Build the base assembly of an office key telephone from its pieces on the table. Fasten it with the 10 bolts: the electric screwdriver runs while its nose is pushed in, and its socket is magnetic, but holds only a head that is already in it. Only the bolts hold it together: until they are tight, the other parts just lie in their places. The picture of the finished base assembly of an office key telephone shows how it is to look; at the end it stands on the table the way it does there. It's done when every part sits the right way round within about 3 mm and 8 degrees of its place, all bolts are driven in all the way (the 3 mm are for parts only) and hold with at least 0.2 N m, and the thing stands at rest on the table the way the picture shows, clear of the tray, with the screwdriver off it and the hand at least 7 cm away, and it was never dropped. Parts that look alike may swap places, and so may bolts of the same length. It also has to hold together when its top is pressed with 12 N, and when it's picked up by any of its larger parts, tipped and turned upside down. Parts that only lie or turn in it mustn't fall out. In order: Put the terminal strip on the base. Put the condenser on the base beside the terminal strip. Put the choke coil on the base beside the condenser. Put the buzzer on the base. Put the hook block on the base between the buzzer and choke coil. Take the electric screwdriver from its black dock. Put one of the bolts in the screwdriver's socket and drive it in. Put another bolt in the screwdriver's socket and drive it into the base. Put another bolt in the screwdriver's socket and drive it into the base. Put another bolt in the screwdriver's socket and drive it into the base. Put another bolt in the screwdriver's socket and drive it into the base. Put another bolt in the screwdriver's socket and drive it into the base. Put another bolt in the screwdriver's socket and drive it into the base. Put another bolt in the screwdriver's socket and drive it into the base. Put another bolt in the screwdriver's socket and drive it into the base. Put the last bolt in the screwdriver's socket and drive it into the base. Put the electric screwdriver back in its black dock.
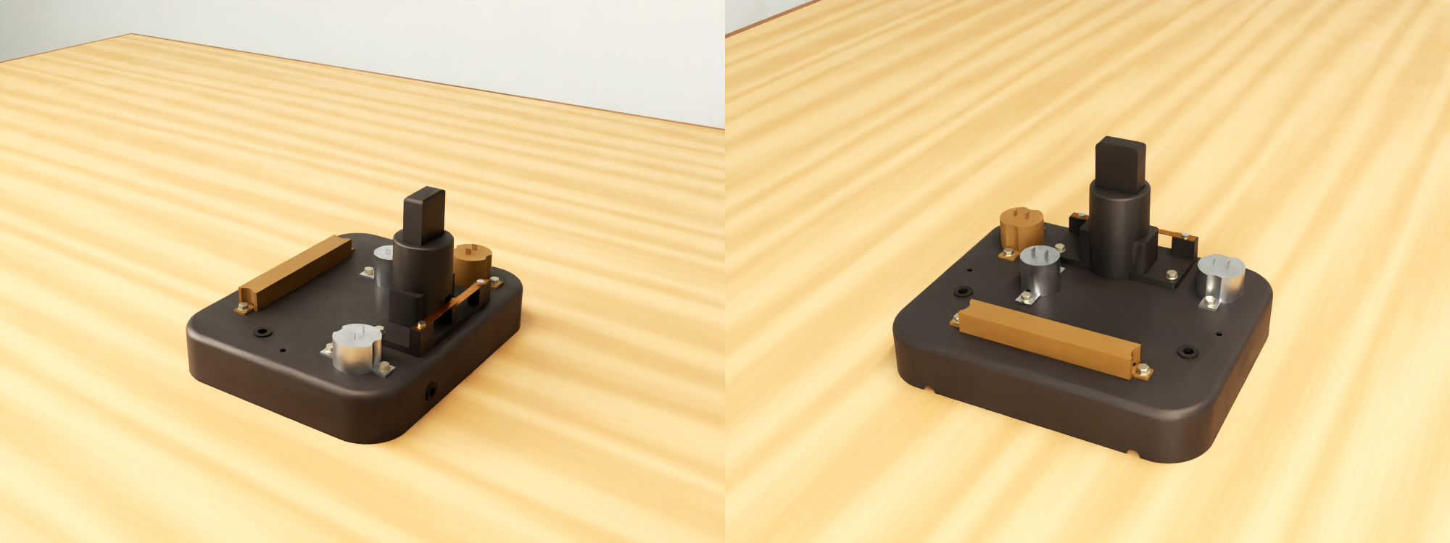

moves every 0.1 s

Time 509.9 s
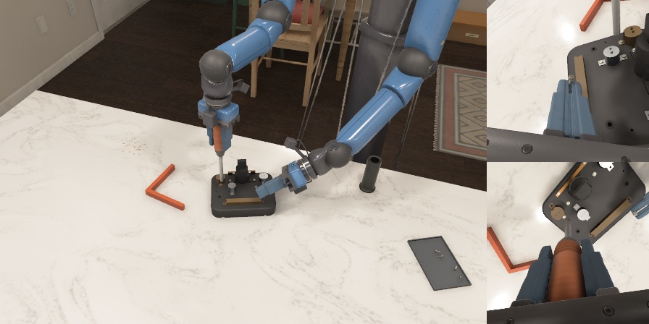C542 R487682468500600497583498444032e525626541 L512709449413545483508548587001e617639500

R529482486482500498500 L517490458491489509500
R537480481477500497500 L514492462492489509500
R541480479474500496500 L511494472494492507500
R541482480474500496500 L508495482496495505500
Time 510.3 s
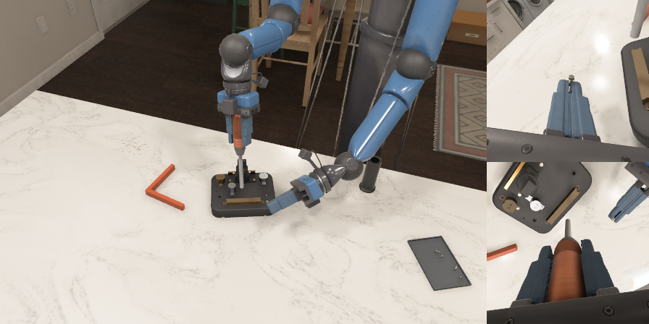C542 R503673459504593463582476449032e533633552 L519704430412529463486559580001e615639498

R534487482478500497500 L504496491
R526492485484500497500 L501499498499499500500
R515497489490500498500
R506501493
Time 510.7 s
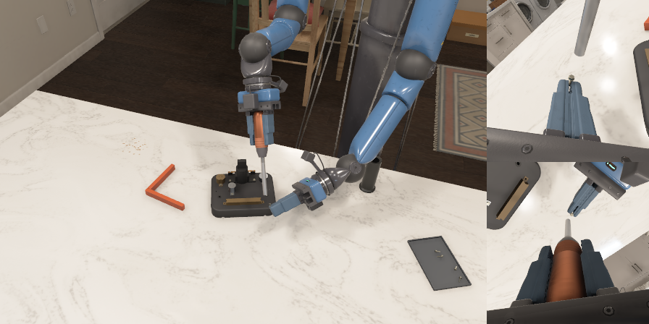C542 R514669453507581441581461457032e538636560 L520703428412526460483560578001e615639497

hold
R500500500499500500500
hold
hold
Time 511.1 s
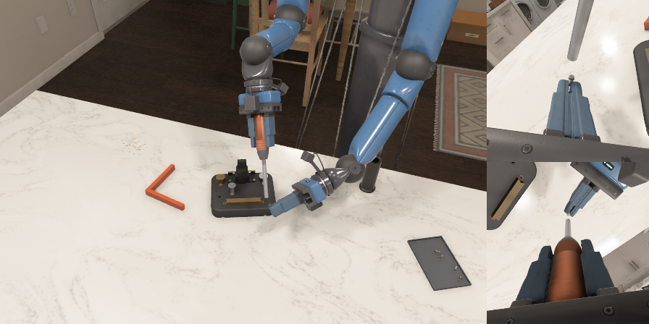C542 R515670452507580440581460457032e539636561 L520703428412526461483560578001e615639497

hold
R500499500
hold
hold
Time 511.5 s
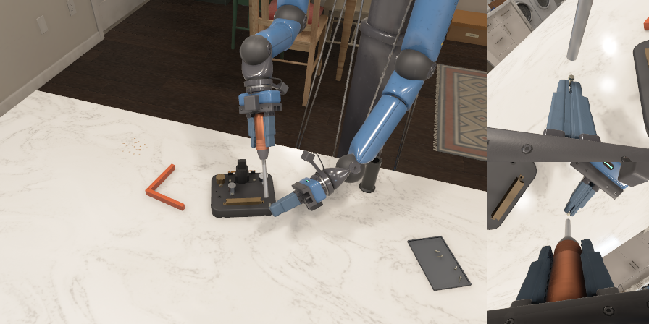C542 R515670452507580440581460457032e539636561 L520703428412526461483560578001e615639497

hold
hold
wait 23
R501499500
R502502500
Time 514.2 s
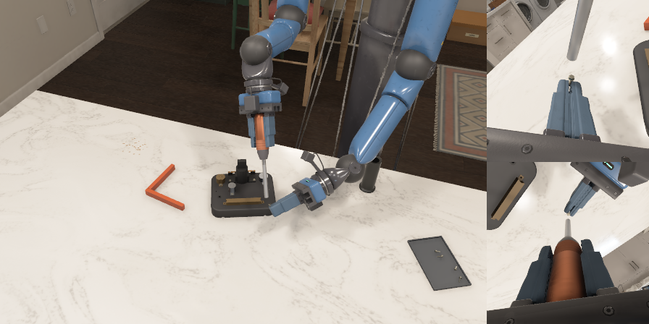C542 R515670452507580440581460457032e539636561 L520703428412526461483560578001e615639497

R504505499
R506507499
R506506498
R503504499 L500499500
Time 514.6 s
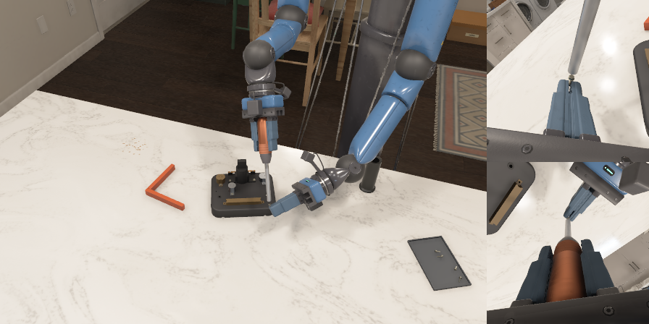C542 R517673451507580440581460457032e539636561 L520703428412526461483560578001e615639497

R501502499
R500502498
R500502498
R501501499 L500499501
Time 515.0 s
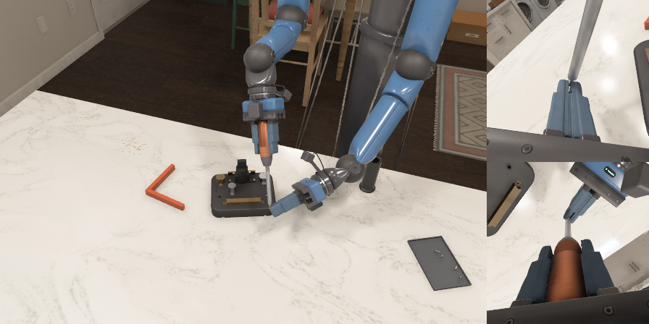C542 R517674450507580440581460457032e539636560 L520704428412527460483560578001e615639497

hold
R501501500
R499501500
R498501500
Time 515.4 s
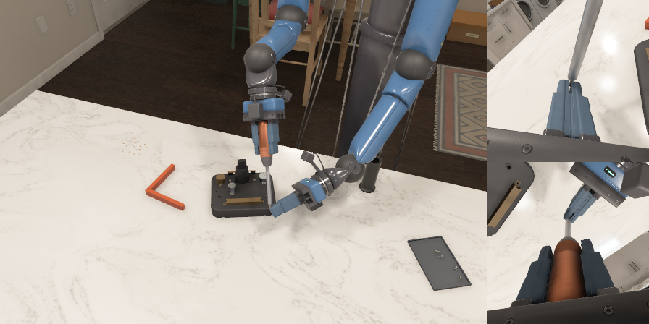C542 R517674450507580440581460457032e539636560 L520704428412527460483560578001e615639497

R498500499
R501500499
R502499499
R502500500
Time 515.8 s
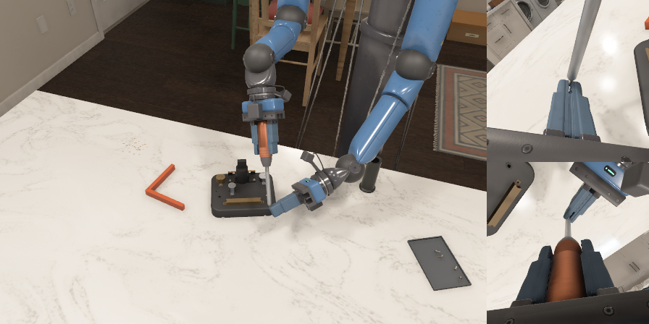C542 R517674450507580440581461457032e539636560 L520704428412527460483560578001e615639497

R501501500
hold
hold
R500501500
hold
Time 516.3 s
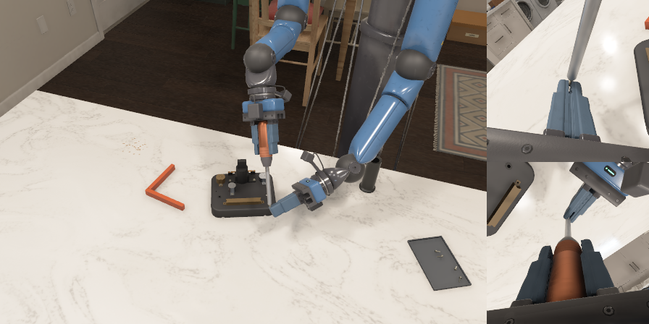C542 R517674450507580440581461457032e539636560 L520704428412527460483560578001e615639497

hold
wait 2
R501501500499495504500
R500501500499488509500
R500501500499484511500
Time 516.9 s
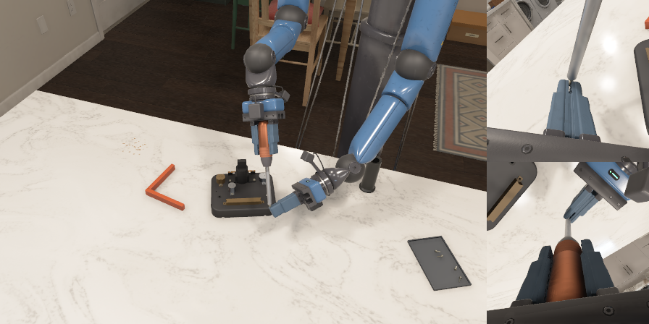C542 R517674450507580440587465465032e539636560 L520704428412527460483560578001e615639497

R500501500498484512500
R501501500498483513500
R501500500498483513500
R501499500499483512500
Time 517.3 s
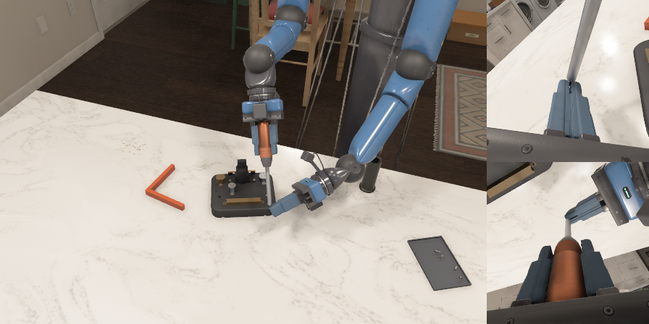C542 R517675450507580440598482489032e539636560 L520703428412527460483560578001e615639497

R500499501499484512500
R500500501498484512500
R500500501498483512500
R500499500499483512500
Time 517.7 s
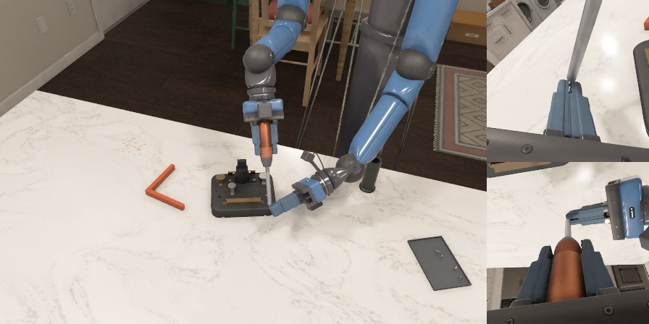C542 R517675450508580440599501514032e539636560 L520703428412526461483560578001e615639498

R501500500499484512500
R501500500498484512500
R500500500498484512500
R500499500499483512500
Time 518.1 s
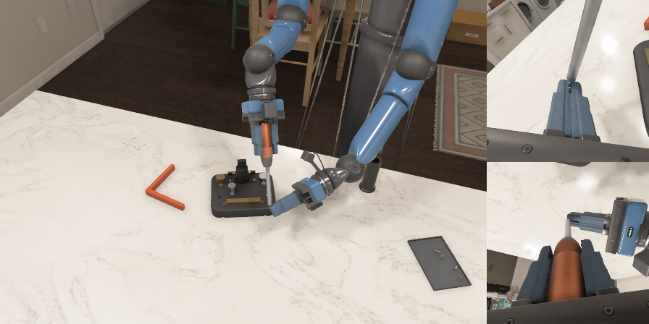C542 R517675450507580440591520537032e539636560 L520703428412527460483560578001e615639497

R500499500499484512500
R501500500499489508500
R501500499499495503500
hold
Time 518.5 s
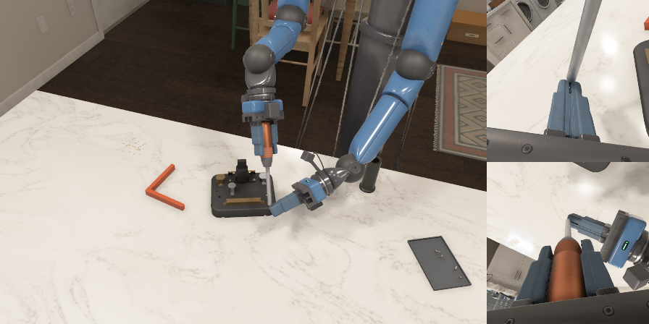C542 R517675450507580440580531551032e539636560 L520703428412527460483560578001e615639497

hold
hold
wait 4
L500500501500501501514
L500500501500501501509
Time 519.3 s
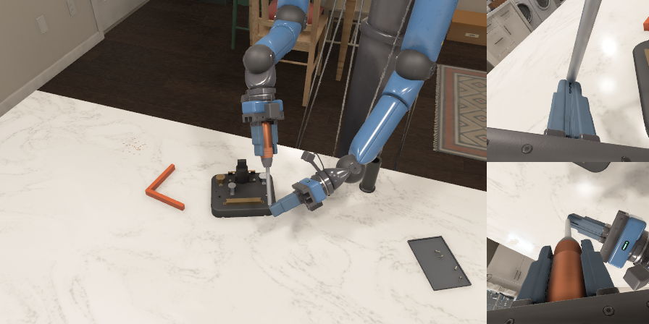C542 R517675450507580440580531551032e539636560 L520703428412526461483560578001e615639497

L500499500
hold
hold
R499499501500500500500
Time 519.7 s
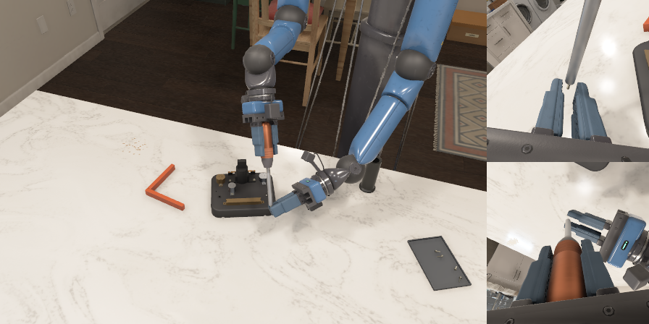C542 R517675450508580440580531551032e539636560 L520703428411526461483560578015e615639497

hold
R500499500
hold
hold
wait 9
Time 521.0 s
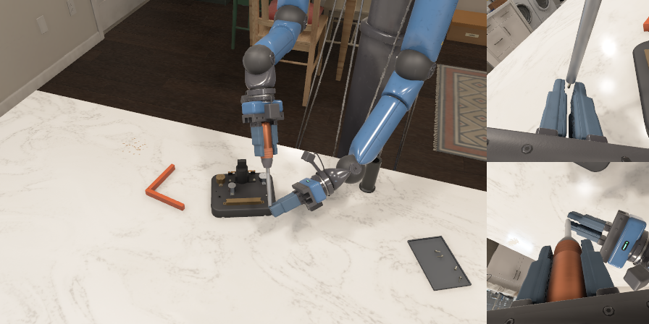C542 R517675450508580440580531551032e539636560 L520703428412526461483560578010e615639497

hold
hold
hold
hold
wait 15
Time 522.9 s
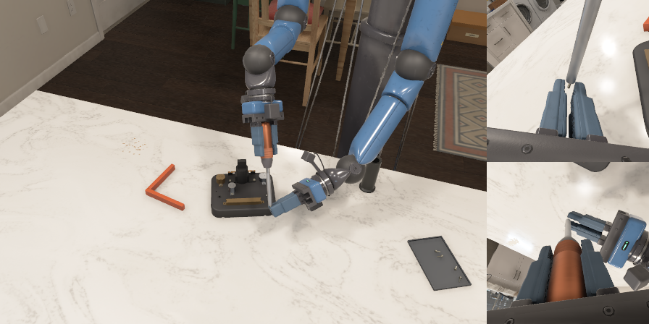C542 R517675450508580440580531551032e539636560 L520703428412526461483560578010e615639497

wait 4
R500498501 L501500500
R500496503 L501501499
R497495506501500500500 L505503497499500498500
R492494511504500501500 L512505494497501495500
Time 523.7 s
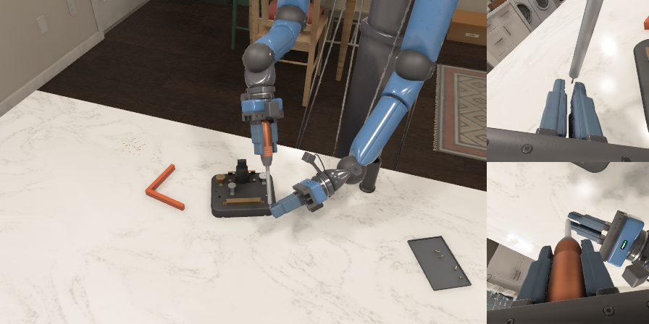C542 R517674450508580440580531551032e539636560 L520704427412526461483560578010e615639497

R484496517509500502500 L521506491494502492500
R474501522515500502500 L531505488490504487500
R466507527520500502500 L540506486488506482500
R460509531523500503500 L545507485486507479500
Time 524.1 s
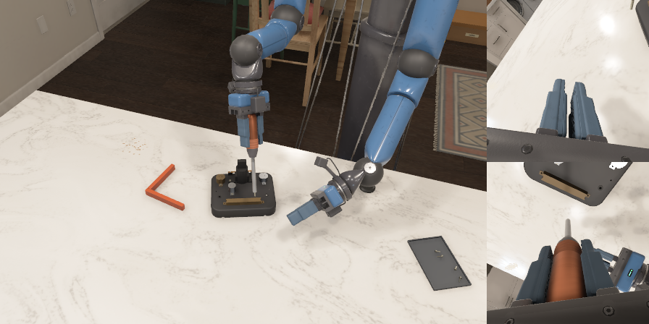C542 R506675460506591459579521557032e535635556 L534707422415538462501572569010e618639500

R459510532524500504500 L547508485486509477500
R462510531523500504500 L548506484486510477500
R468511527520500503500 L549506484487511477500
R477511521515500502500 L549505484488512477500
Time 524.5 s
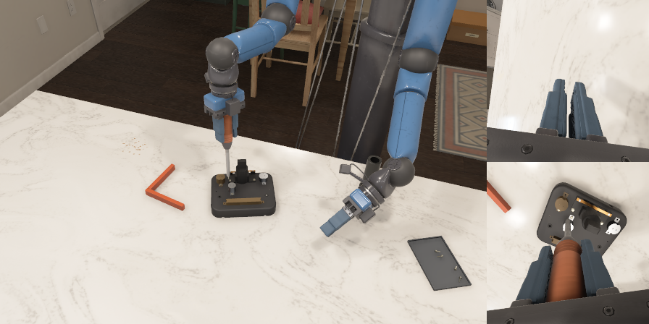C542 R491679472501599488579506561032e528630548 L552709416424554464531579553010e619639504

R486510513509500501500 L548505484488513478500
R494507506 L549505485489515478500
R498508504503500501500 L548505487490516478500
L547504486490517478500
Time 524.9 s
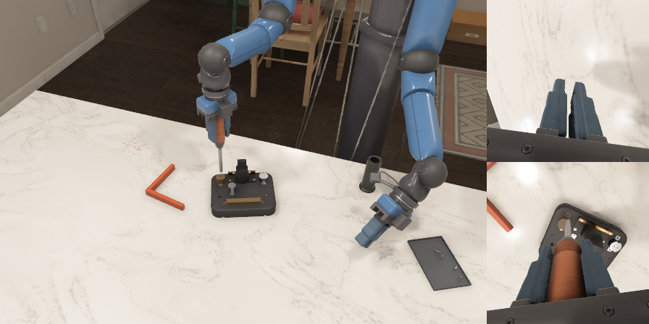C542 R486683477500600499579500562032e526629546 L577712409440573468569568526010e618639501

L545505485491517478500
L546505484493518478500
L548505485494519479500
L550504486495520480500
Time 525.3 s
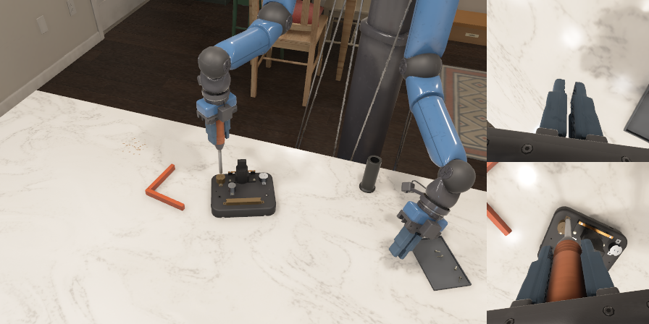C542 R486684477500600500579500562032e526629546 L597714402457586472590544497010e618639494

L550504487496520480500
L549504486496521480500
L546505486498521480500
L545506486499520482500
